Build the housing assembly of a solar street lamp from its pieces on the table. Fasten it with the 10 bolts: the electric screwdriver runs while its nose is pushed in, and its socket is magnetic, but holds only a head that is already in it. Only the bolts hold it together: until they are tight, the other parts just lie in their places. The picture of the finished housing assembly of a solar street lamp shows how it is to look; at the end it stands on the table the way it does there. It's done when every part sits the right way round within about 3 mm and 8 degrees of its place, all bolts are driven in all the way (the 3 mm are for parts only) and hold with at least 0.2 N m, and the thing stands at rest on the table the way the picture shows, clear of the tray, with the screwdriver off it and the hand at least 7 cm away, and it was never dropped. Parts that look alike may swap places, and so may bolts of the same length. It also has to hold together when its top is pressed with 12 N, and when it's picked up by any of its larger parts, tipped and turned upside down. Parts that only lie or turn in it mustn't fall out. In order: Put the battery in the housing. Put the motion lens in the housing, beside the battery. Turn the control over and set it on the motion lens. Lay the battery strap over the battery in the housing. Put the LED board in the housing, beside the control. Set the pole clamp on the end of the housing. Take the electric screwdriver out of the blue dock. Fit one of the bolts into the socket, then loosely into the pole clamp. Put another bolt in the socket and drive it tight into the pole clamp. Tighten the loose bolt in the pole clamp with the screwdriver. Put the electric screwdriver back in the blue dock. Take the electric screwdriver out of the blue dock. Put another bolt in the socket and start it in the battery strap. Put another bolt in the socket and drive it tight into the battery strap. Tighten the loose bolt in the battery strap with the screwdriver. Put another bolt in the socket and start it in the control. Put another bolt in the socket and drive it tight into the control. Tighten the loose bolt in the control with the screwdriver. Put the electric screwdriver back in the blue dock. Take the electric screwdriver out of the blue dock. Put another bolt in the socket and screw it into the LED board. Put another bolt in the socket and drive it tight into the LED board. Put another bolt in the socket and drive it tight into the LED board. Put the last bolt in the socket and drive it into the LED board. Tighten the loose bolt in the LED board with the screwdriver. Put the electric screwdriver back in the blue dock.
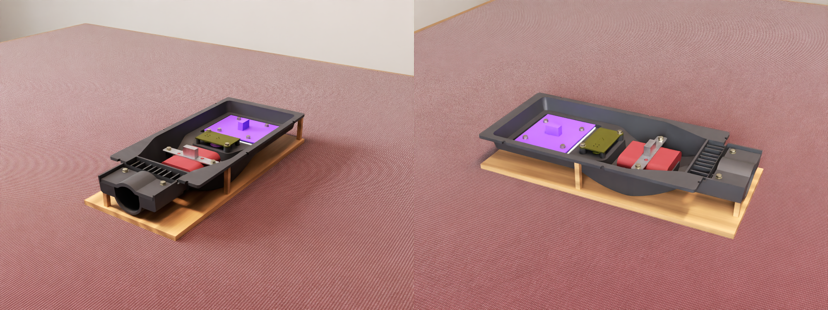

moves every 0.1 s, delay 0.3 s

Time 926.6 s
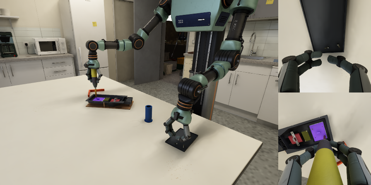C520 R421574511492600499406493534028t500476646i512521646m488521646e495507546 L539606391483598495561507421012t500515630i512486630m488486631e608526443

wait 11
R501498500
hold
R501499499
R501499499
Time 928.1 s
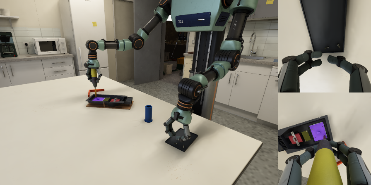C520 R421573511492600499406493534028t500476646i512521646m488521646e495507546 L539606391483598495561507421012t500515630i512486630m488486631e608526443

R501500500
hold
R502500500
R502497500
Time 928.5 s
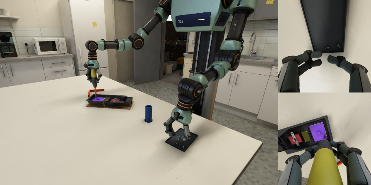C520 R421574510492600499406493534028t500476646i512521646m488521646e495507545 L539606391483598495561507421012t500515630i512486630m488486631e608526443

hold
hold
hold
hold
hold
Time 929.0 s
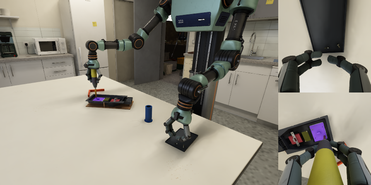C520 R421574510492600499406493534028t500476646i512521646m488521646e495507545 L539606391483598495561507421012t500515630i512486630m488486631e608526443

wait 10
R502495500
hold
hold
hold
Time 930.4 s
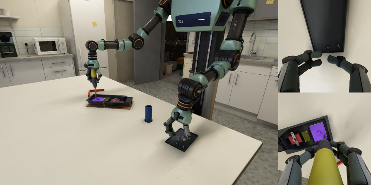C520 R421574510492600499406493534028t500476646i512521646m488521646e495507545 L539606391483598495561507421012t500515630i512486630m488486631e608526443

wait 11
R501497501
R501498501
R500499501
R501500500
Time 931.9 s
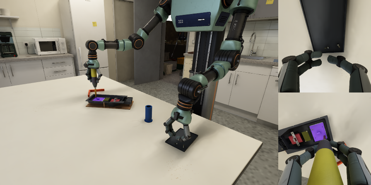C520 R421573510492600499406493534028t500476646i512521646m488521646e495507545 L539606391483598495561507421012t500515630i512486630m488486631e608526443

R501500500
hold
R502500501
R502501501
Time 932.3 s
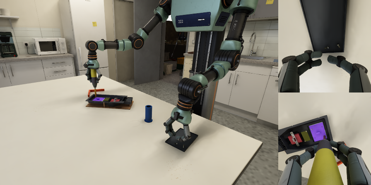C520 R421574510492600499406493534028t500476646i512521646m488521646e494507545 L539606391483598495561507421012t500515630i512486630m488486631e608526443

R501498500
hold
R501498500
Rm500483494
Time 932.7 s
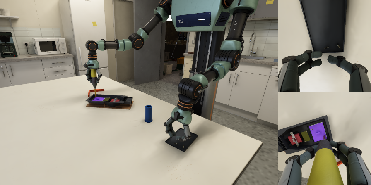C520 R421574510492600499406493534028t500476646i512521646m488521646e494507545 L539606391483598495561507421012t500515630i512486630m488486631e608526443

hold
hold
hold
hold
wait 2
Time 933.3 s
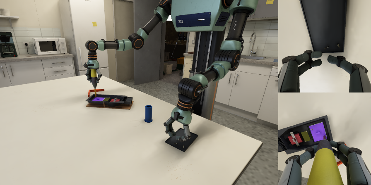C520 R421574510492600499406493534028t500476646i512521646m488521646e494507545 L539606391483598495561507421012t500515630i512486630m488486631e608526443

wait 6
R502496501
R502495501
hold
R501495500
hold
hold
hold
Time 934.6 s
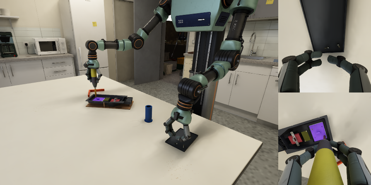C520 R421574511492600499406493534028t500476646i512521646m488521646e495507545 L539606391483598495561507421012t500515630i512486630m488486631e608526443

hold
hold
hold
hold
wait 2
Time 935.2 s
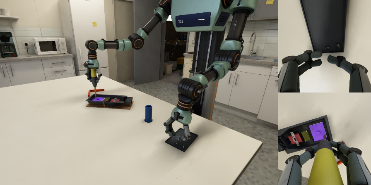C520 R421573511492600499406493534028t500476646i512521646m488521646e495507545 L539606391483598495561507421012t500515630i512486630m488486631e608526443

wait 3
R502498500
hold
R502499500
R501499500t500524490
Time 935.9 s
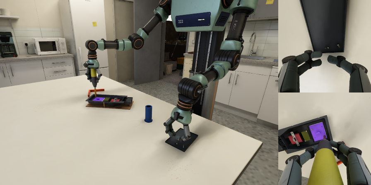C520 R421573511492600499406493534028t500476646i512521646m488521646e494507545 L539606391483598495561507421012t500515630i512486630m488486631e608526443

R501499500
R501499500
R502499501
R502499501
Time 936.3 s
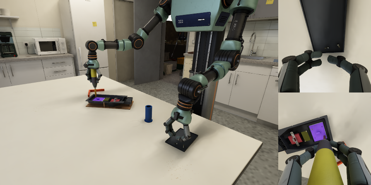C520 R421574511492600499406493534028t500476646i512521646m488521646e495507545 L539606391483598495561507421012t500515630i512486630m488486631e608526443

R502499500
R502499500
hold
hold
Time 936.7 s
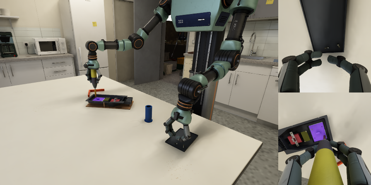C520 R421574511492600499406493534028t500476646i512521646m488521646e495507545 L539606391483598495561507421012t500515630i512486630m488486631e608526443

hold
R501497500
hold
R501498499
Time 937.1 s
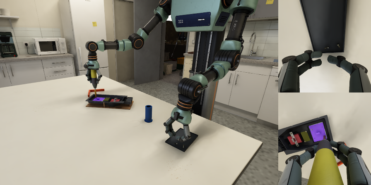C520 R421575511492600499406493534028t500476646i512521646m488521646e495507545 L539606391483598495561507421012t500515630i512486630m488486631e608526443

hold
R501498500
R501498501
R501499501
hold
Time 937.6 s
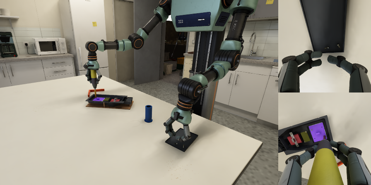C520 R420575510492600499406493534028t500476646i512521646m488521646e494507545 L539606391483598495561507421012t500515630i512486630m488486631e608526443

R502499500
hold
R502500500
R502501500
R501497500
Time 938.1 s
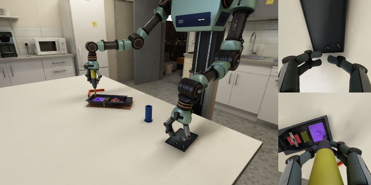C520 R420576510492600499406493534028t500476646i512521646m488521646e494507544 L539606391483598495561507421012t500515630i512486630m488486631e608526443

R501497501
hold
hold
hold
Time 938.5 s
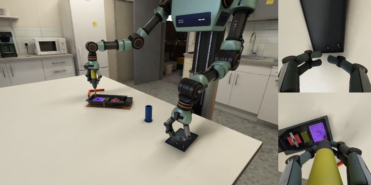C520 R421576510492600499406493534028t500476646i512521646m488521646e494507544 L539606391483598495561507421012t500515630i512486630m488486631e608526443

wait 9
R502498500
R502500500
R502503500
R502504501
R502504501
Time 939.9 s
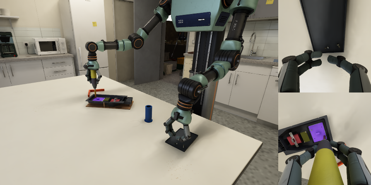C520 R420576510492600499406493534028t500476646i512521646m488521646e494507544 L539606391483598495561507421012t500515630i512486630m488486631e608526443

hold
hold
R501503501
R502503501
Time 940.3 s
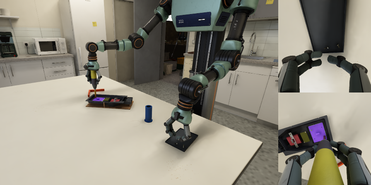C520 R420576510492600499406493534028t500476645i512521646m488521646e494507544 L539606391483598495561507421012t500515630i512486630m488486631e608526443

hold
hold
R502503501
hold
